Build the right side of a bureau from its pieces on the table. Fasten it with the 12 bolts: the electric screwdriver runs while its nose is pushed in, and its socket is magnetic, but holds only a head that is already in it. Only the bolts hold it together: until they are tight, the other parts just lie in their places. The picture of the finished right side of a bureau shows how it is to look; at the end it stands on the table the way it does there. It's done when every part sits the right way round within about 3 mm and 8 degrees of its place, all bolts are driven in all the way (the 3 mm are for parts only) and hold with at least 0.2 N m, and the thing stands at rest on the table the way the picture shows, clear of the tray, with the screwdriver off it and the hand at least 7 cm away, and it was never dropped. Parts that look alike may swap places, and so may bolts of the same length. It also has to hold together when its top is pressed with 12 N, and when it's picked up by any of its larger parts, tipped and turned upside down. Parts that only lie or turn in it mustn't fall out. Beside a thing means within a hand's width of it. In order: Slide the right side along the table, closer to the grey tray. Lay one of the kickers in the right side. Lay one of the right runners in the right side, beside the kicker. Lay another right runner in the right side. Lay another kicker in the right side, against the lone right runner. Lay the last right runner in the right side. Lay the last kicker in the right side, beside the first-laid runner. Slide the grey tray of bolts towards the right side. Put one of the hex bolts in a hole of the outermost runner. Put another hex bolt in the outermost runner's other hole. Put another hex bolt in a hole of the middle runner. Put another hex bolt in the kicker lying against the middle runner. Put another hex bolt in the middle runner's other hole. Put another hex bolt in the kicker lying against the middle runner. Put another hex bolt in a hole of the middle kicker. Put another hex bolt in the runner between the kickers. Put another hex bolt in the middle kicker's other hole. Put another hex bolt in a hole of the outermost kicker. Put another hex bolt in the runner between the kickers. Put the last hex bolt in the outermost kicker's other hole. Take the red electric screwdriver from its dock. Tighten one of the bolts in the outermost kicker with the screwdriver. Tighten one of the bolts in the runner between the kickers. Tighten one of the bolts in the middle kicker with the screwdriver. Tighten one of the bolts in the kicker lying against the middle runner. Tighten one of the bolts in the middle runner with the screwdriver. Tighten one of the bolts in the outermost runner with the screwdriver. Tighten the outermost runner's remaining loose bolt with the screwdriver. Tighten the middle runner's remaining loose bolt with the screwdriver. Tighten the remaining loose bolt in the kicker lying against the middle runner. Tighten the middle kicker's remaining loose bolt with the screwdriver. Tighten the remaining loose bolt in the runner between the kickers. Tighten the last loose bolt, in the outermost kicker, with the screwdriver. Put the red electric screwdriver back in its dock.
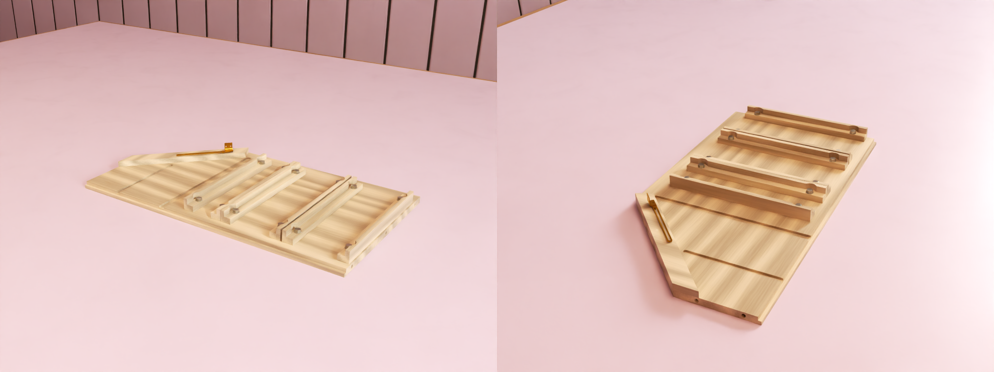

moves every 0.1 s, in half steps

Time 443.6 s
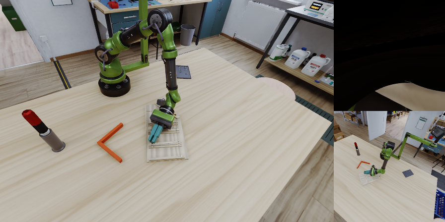C549 R496639329460531413591500458006e500550401

hold
hold
R500500500500500500503
R498496500
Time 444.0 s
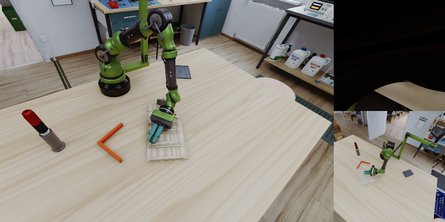C549 R496639329460531413591500458012e500549401

R498488500500500500511
R498484500
R496484501
R496488501
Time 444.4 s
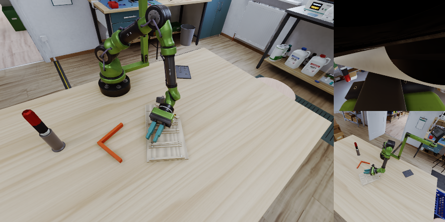C549 R495636329460531413591499458022e499547402

hold
hold
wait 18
R503498503502500500500
R511490514508500498500
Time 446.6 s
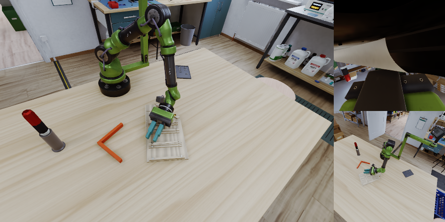C549 R495635329460531414591500458022e498546402

R525484529519500491500
R540478548532498486500
R553476566541496482500
R561476576547492481500
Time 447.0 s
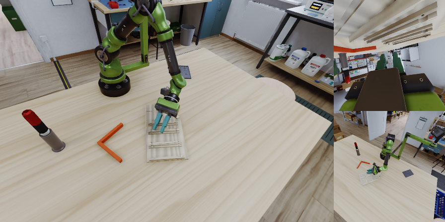C549 R504631339466552422592500460022e488535405

R565480581549486482500
R564488586550478484500
R565494589548470486500
R563496590547462491500
